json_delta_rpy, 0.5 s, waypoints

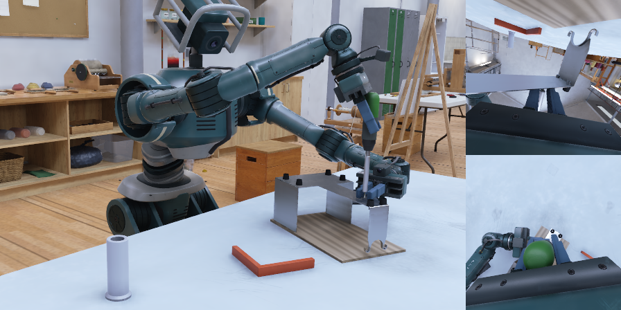R 625 -52 287, 44 16 -88, 34 -94 0, 32. L 615 -49 131, 9 -99 -5, 100 9 0, 15. Base. Camera 1180 -1194 465, -63 75 -20, 76 65 2

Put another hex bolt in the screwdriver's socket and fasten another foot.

{"right": {"position": {"x": -0.9, "y": -2.0, "z": 22.7}, "rotation": {"roll": -0.2, "pitch": -0.2, "yaw": -0.1}, "grip": 0.00}, "left": {"position": {"x": -7.8, "y": 23.3, "z": 25.4}, "rotation": {"roll": 3.9, "pitch": 9.0, "yaw": 1.1}}, "base": {"forward": 0.5, "left": -0.5, "turn_left": 0.0}}
